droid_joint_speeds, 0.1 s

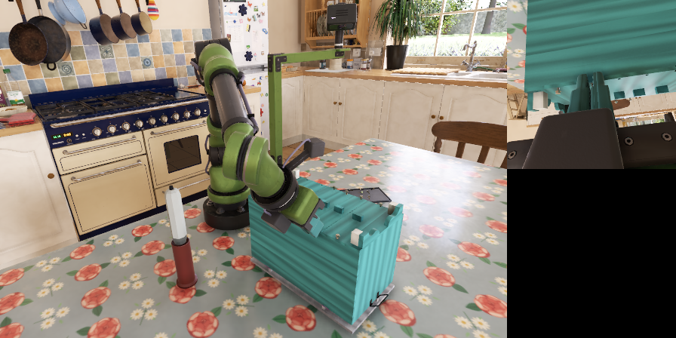R joints 33 29 9 87 -3 104 20, 404 -71 194, -5 64 -77, -100 -9 -2, 6. Camera 718 -415 500, -75 53 -39, 59 80 -5

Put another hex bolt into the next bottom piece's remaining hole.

[-0.01, 0.02, 0.00, 0.01, 0.02, -0.03, 0.01, 1.00]
